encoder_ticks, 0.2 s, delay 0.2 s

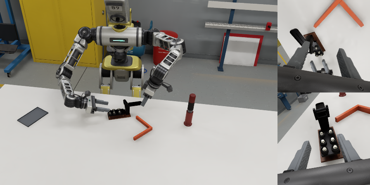R joints 45 26 -43 68 -64 80 -84, 482 -44 72, -20 93 -32, 98 22 2, 56. L joints 105 29 -108 57 -53 87 96, 551 176 182, -13 -32 -94, 94 -34 -1, 58. Torso joints 325. Base. Camera 1684 150 1055, -81 -1 -59, -3 100 2
2565,2345,1558,2825,1320,2955,1090,56,3238,2383,823,2701,1442,3037,3135,58,325,0,0,2048

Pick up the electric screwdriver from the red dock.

2609,2337,1523,2823,1278,2963,1125,78,3292,2475,794,2731,1374,3083,3097,58,325,0,0,2048
